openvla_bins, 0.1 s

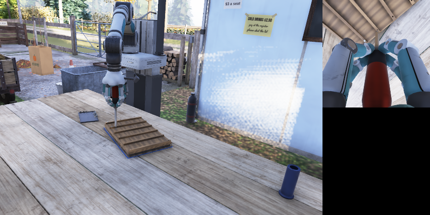R -209 -22 1055, -4 93 36, -90 12 -41, 21, tips 0 -19 145, 19 -6 145, 11 15 145, -10 14 145, -16 -6 146. Base. Camera 1293, 5 -94 -34

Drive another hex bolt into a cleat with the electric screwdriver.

128 130 128 128 128 128 10 128 129 128 128 128 128 128 128 128 128 128 128 128 128 128 128 128 128
